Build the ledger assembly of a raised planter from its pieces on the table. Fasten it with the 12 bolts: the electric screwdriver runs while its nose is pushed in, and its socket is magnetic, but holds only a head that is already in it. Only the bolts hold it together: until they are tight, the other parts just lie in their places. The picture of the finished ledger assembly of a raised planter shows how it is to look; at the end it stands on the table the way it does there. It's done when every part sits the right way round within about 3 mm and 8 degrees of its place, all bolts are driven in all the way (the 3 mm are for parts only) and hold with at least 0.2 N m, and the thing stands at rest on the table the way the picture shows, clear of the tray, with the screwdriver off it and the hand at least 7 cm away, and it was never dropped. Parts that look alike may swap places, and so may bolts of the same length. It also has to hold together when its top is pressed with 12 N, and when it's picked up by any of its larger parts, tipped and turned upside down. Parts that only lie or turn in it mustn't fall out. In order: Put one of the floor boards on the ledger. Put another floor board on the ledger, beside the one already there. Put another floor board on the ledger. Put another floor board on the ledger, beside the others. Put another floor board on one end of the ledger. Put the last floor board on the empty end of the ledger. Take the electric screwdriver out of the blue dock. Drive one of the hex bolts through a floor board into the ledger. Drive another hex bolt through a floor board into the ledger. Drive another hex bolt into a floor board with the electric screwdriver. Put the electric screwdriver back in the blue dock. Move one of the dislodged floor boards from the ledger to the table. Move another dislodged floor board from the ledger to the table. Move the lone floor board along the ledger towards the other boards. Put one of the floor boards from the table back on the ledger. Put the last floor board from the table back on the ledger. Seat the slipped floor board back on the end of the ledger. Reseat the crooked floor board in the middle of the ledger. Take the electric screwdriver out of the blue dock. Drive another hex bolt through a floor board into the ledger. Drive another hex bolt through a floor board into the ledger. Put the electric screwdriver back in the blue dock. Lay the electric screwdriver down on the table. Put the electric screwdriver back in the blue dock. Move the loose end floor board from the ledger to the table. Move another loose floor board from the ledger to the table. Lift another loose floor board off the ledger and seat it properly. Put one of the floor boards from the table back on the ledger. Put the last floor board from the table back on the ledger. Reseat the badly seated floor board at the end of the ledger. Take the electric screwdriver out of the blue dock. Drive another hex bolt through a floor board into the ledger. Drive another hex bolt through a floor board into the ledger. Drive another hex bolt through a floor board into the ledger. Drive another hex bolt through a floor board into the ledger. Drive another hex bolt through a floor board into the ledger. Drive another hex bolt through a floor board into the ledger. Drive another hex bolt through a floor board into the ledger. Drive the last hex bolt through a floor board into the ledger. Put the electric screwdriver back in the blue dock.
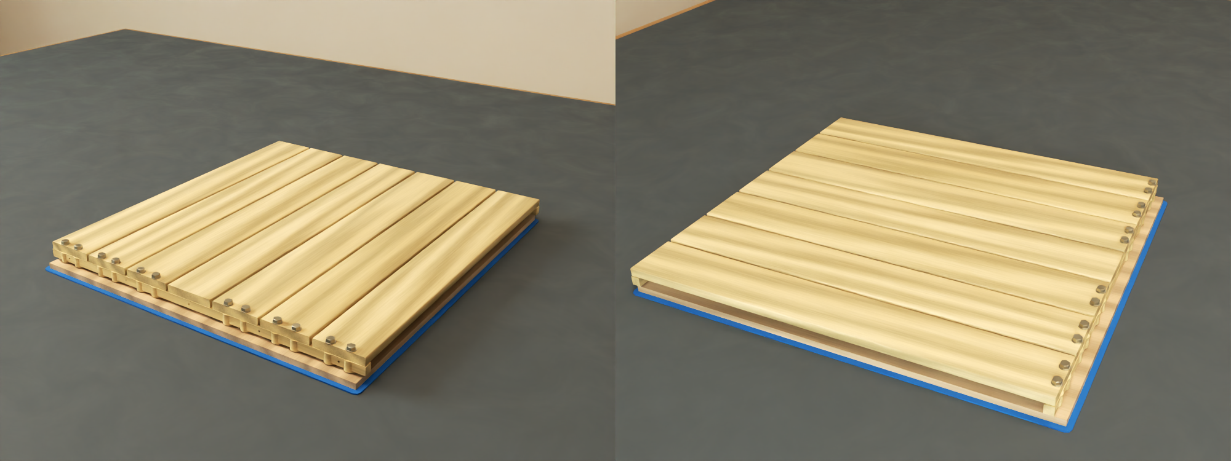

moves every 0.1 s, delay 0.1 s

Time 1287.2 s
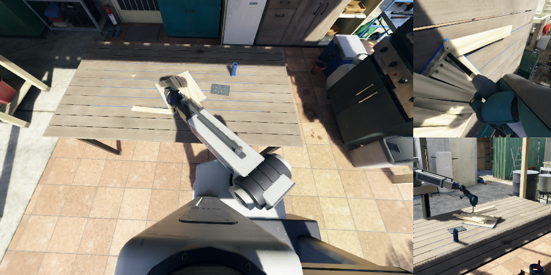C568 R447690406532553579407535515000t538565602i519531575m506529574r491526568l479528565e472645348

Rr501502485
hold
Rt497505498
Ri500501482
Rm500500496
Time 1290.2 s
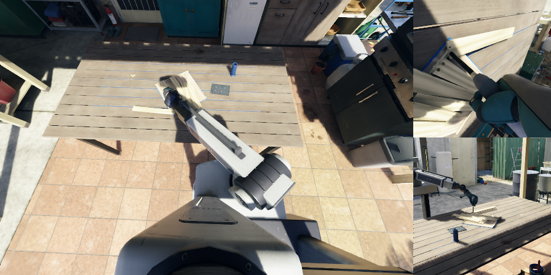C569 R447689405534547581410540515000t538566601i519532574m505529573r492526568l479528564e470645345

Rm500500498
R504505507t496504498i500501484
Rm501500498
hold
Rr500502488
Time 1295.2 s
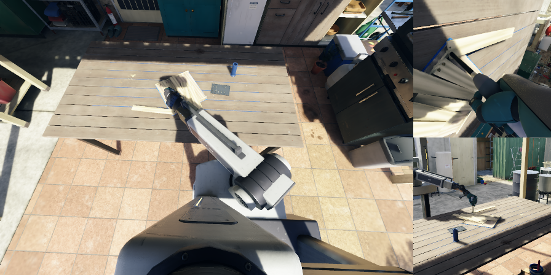C569 R448689404533548581408537516000t538565602i519531574m506529574r491526568l479528564e472645344

R507507507
R508508507494500507500r500501492
R509509506493500508500t496505497
R510509507l504501489
R510509508494500507500m500500499
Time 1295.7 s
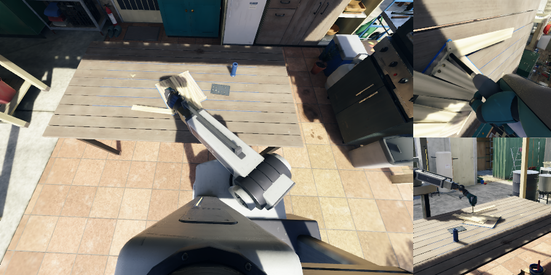C569 R449690404533550580408534516000t538565602i519531574m505529574r491526568l479528564e473645344

Rr501501492
Ri500501482
Ri500501482l505501489
hold
Rt497507496r501501493
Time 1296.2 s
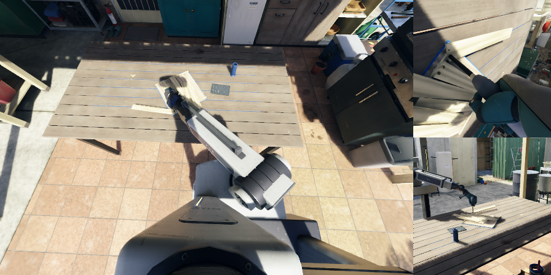C569 R449690403533551579407534517000t537564602i519531575m505529574r492526568l480528564e473645344

R510508509m500499498l504502490
R511508508497498506500i501501482
R511508507498497506500
R512508507498497506500
Rm500500498
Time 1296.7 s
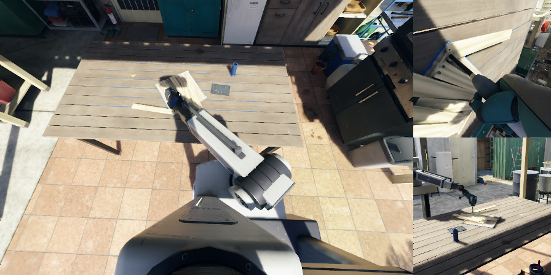C569 R449689403533550580407533518000t538565602i519531575m505528574r492526568l480528564e474645343

hold
R510508508497497505500l503501490
hold
Rl503501491
Rr500500493
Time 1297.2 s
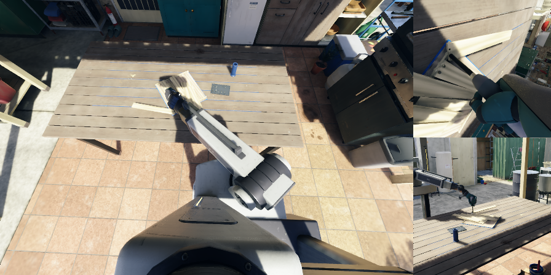C569 R450689403534550580407533518000t538565601i519531575m505529574r492526568l480528564e474645343

R510509508
R510509508496497507500t496507497
R511510508495497508500l503500491
R512511508t496507496
Rr500501494l502500492
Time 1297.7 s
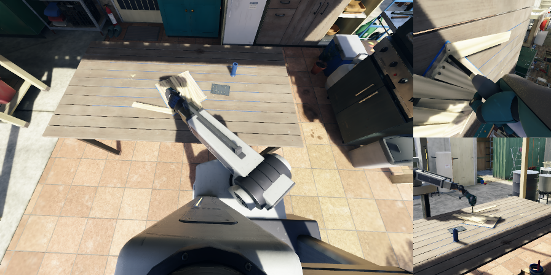C569 R450690403533552579407531518000t537565602i519531575m505529574r492526568l479528564e475645343

Rm500501498
hold
Rl503501492
R511510509
Rt497507496
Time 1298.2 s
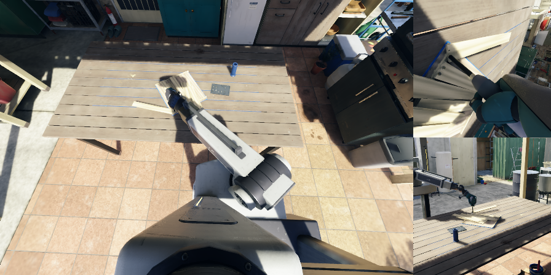C569 R450690403533552578407531518000t537565602i519531575m505529574r492526568l479528563e475645343

R512510510497496507500l503501493
R513510510m501500498
R513510510498496507500
R513510510
Rr499501495l503500493
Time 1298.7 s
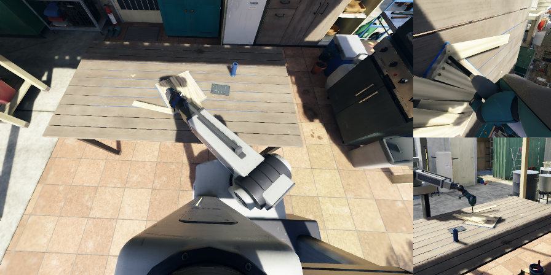C569 R450690403531554578406530517000t538565602i519531576m506529574r492526568l480528563e476645344

Ri500500481m500500498
Rl504500494
Rr500501495
hold
Rt497508496
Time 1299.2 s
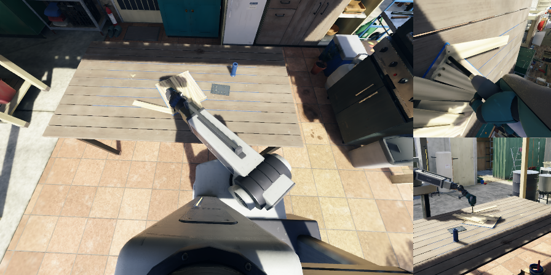C569 R450690403532554578406530518000t538565602i519531575m506529574r491526568l480528563e476645344

hold
Ri501500481l503501495
hold
Rm499500498
Rr500500496
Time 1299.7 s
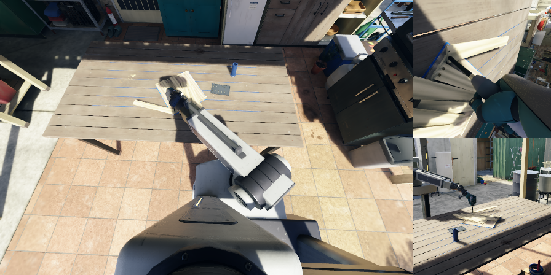C569 R451690403532554578406530518000t538565602i519531575m506529574r491526568l480528563e476645344

hold
Rl502501496
hold
Rt496507495l503501496
Ri500500480
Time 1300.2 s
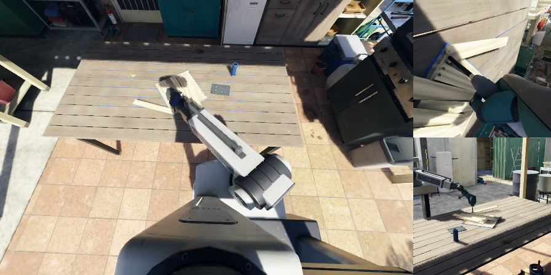C569 R451690403532554578406530518000t538565602i519531575m505529574r491526568l480528563e476645344

Rm501500497
Rl503501497
Rr500500497
Rt496506497
Rm500499498
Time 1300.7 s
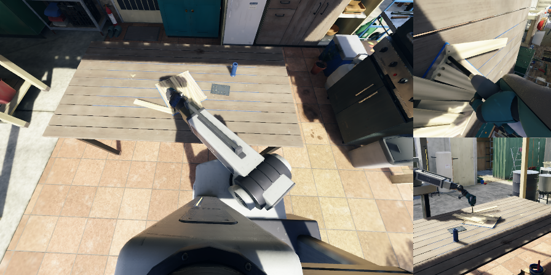C569 R451690403531554578406529518000t538566601i519531575m506529574r492526568l481529564e476645344

hold
Rt496506497
Rl503500497
hold
Rt496506497l503500498
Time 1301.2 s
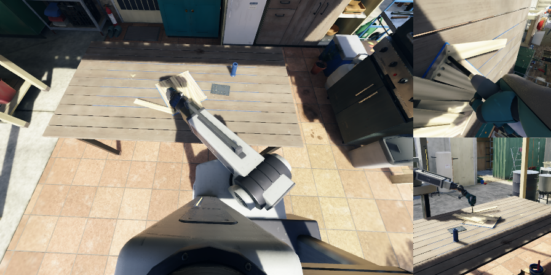C569 R451690403531554578406529518000t538566601i519531575m506528574r492526568l481529563e476645344

hold
Rm500500499r500500498
hold
Rl503501498
hold
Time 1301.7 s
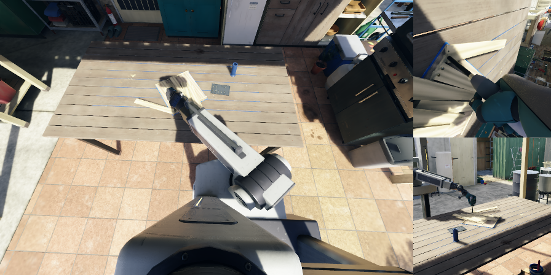C569 R451690403532554578406530518000t538566601i519531575m506528574r492526568l481528564e476645344

Rl504501498
R509511511498496505500m500501499l503501499
R506511511497497505500
R505511511497497505500i499500481r499500499
R504511510497498505500
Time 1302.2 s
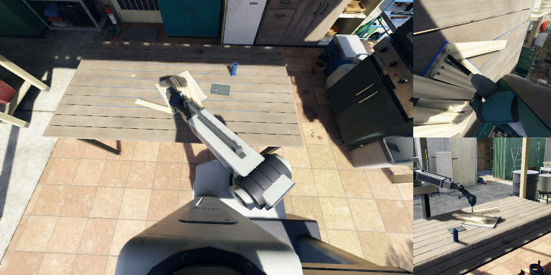C569 R450689404532552579407533516000t538565601i519531574m506529574r492526568l481529564e475644345

Rr499500500
Ri500500481
R506511510
hold
R506511510m500499499
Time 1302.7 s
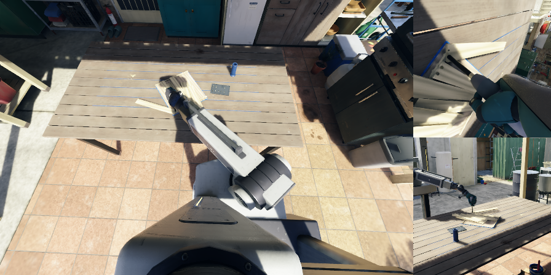C569 R450689404531552579407532515000t538565601i519531574m506529574r492527569l481529564e475644345

R505511510496500505500
R503511511
R502511512496500504500
R502511512495500504500
R502511512
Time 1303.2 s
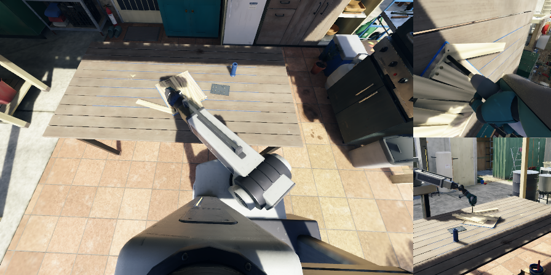C568 R450687404532554578407534514000t538565602i519531574m506529574r492527569l481529564e474641346

hold
R504510511497501505500l501500499
Rt497507497
Ri501500480l501500500
R504510510r500500499
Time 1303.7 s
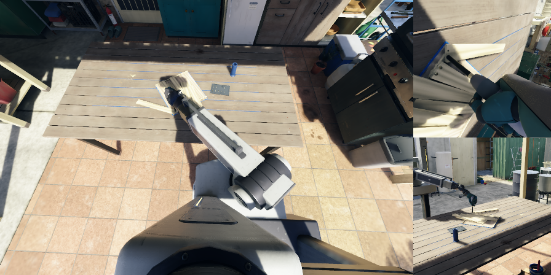C568 R449687404531554578407535513000t538564603i519531574m506529574r491526569l480529564e474641346

R503510510496502504500t496507496l503500500
R501511511495502503500t496508495
R500510511
R501510510496502503500m500501500l501500500
hold
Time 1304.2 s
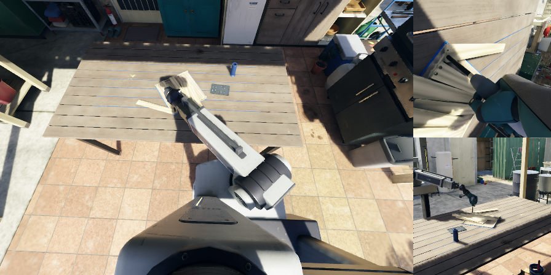C568 R448687405532555577407536512000t538565602i519531574m506529574r492526569l481528565e473641347

hold
Rt496508495
hold
R501509509
R500510510497503502500
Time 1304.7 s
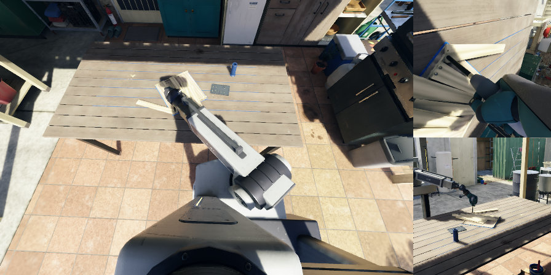C568 R448687405531556577407536512000t538565602i519531574m506529574r491526569l480528565e473641348

R500510510496503502500m500499499
R501509510497503502500i500500481r500499499
R500509510497503502500
hold
hold
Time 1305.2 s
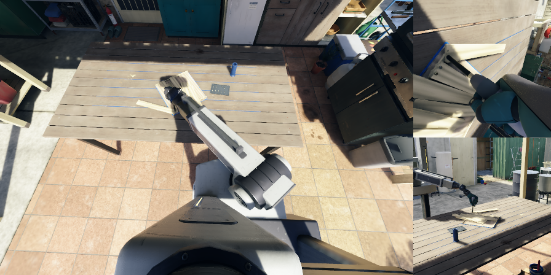C568 R448688406531557576408537510000t538565602i519531574m505529574r492526569l480528565e473640350

hold
hold
Rl502501499
R500508507499503501500t496508495r500501499l503501499
R500509508498503500500
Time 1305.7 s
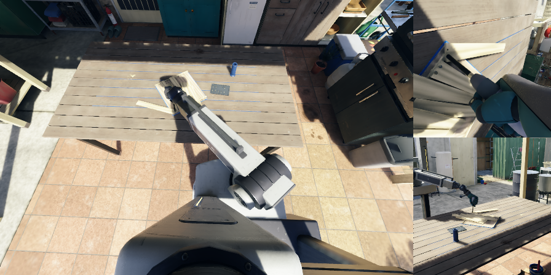C569 R448690407531559575407536509000t538565601i519531574m505529574r492526569l480528564e472642351

R499509508498503500500l503501500
R499509509498503501500t496508496
R500509508
R500509508m500501500
Rt496509495
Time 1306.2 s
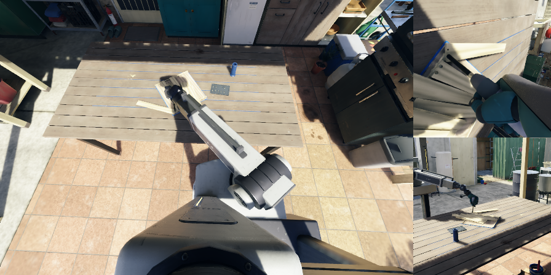C568 R448688407531560574408537509000t538565602i519531574m505529574r492527569l481529565e472640352

Rr500499500
R500509508499504500500l502500499
R500509509498504500500l501500499
R500509509497504500500r500500499
R500509510497503500500
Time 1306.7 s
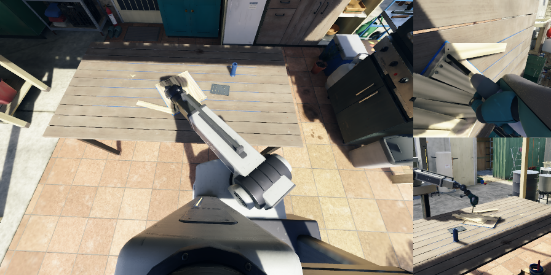C568 R448688407532561573408538509000t538565602i519531574m505529574r492526569l480528564e472640353

R499510512497503500500m500499499
Rl502501500
Rl503501500
hold
Rl503501499
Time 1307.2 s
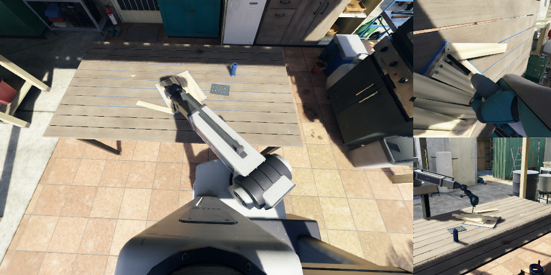C568 R448689408532561573408539508000t538565602i519531574m505529574r492526569l481529565e471640354

hold
R501510511497504500500l501500499
R501510511496504500500
R501510511496504500500
R500510512496504500500
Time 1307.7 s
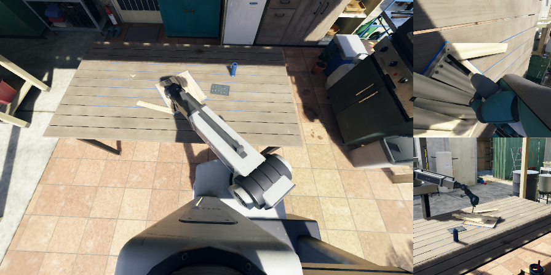C568 R448689408533561572409540508000t538565602i519531574m505528574r492526569l481529564e471639355

Rl502500500
hold
Rm500501500l503501500
hold
Rl501500500
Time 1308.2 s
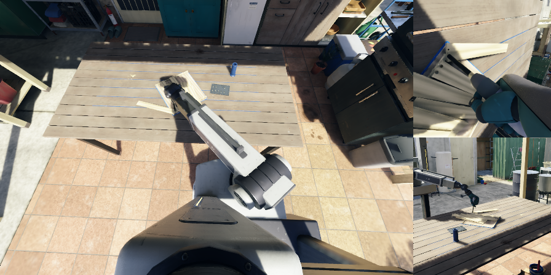C568 R448689408533561572409541507000t538565602i519531574m505529574r492526569l481529565e470639355

hold
hold
hold
hold
Rm500499500
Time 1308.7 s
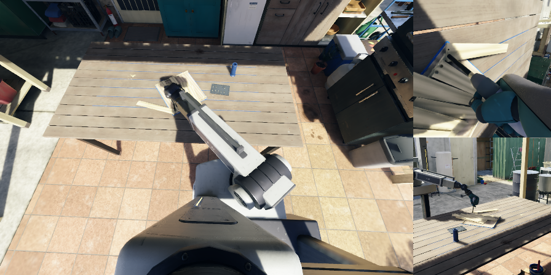C568 R448689408533561572409541508000t538565602i519531574m505529574r492526569l481528565e470639355

hold
hold
hold
hold
hold
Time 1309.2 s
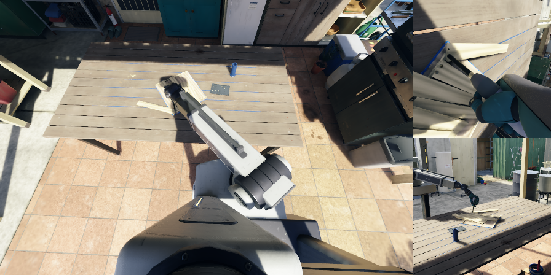C568 R448689408533561572409541507000t538565602i519531574m505528574r492526569l481528565e470639355

hold
hold
Rt495509495i499501482
hold
hold
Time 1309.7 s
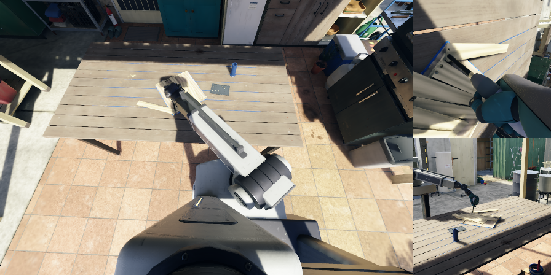C568 R448689408533561572409541507000t538565602i519531574m505528574r492526569l481528565e470639355

hold
Ri500500482
hold
hold
Ri501500482
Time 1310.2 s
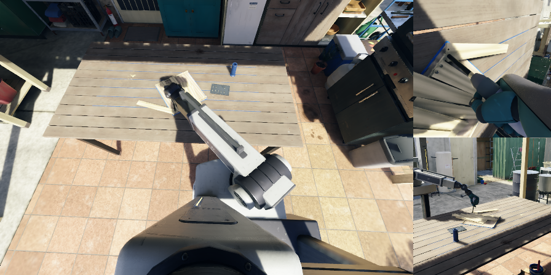C568 R448689408534561572409541507000t538565602i519531574m505528574r492526569l481528565e470639355

hold
hold
Rt496509495
hold
hold
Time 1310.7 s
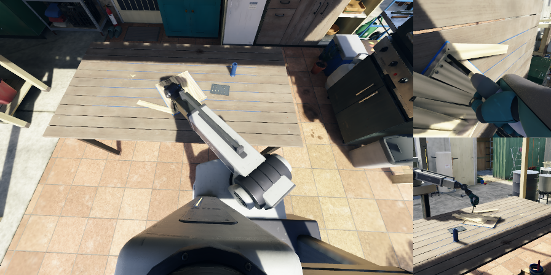C568 R448689408534561572409541508000t538565602i519531574m505528574r492526569l481528565e470639355

Rt496509494
hold
hold
hold
hold
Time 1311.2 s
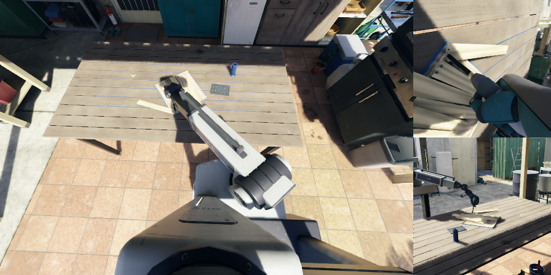C568 R448689408534561572409541508000t538565601i519531574m505528574r492526569l481528565e470639355

hold
hold
hold
Ri500500482
hold
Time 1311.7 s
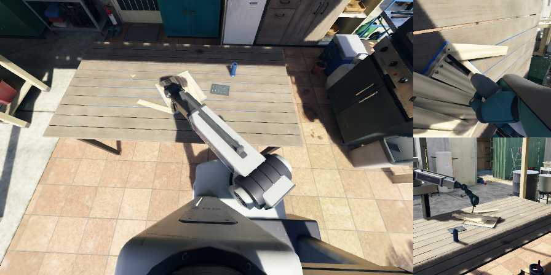C568 R448689408534561572409541508000t538565601i519531574m505528574r492526569l481528565e470639355

hold
R502509510497504501500
R503508508499504501500
R504507506500504501500
R503506505501504501500
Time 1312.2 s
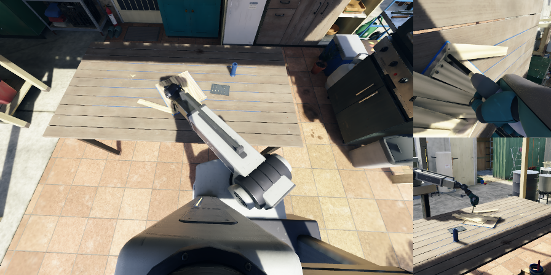C568 R448688408534560573409541509000t538566601i519531574m505528574r492526569l481528565e471639353

R503506505
hold
hold
R502507506499502501500
hold
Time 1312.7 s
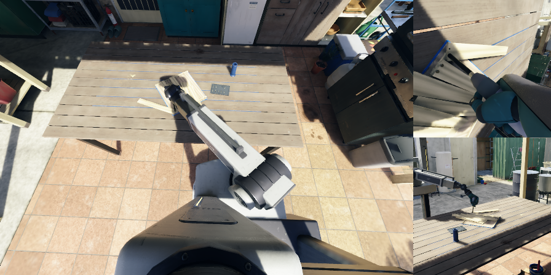C568 R449688407535559573409541510000t538566601i519531574m505528574r492526569l481528565e471639352

hold
hold
R502506506i499500482
R503506506
hold
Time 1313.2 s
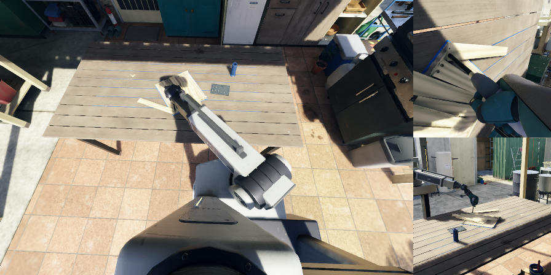C568 R449688407535559573409540510000t538566601i519531574m505528574r492526569l481528565e471639352

R503506507
hold
Ri500500482
R503506507499502501500
hold
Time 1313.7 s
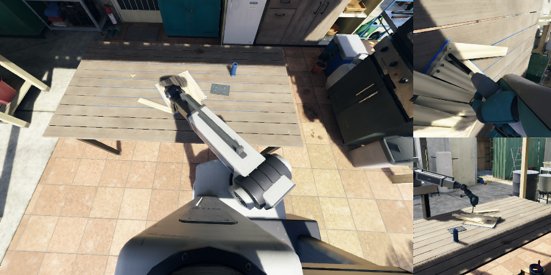C568 R449688407535559573409540511000t538566601i519531574m505528574r492526569l481528565e471639352

Rl502501499
hold
R503505506
R504505505
hold
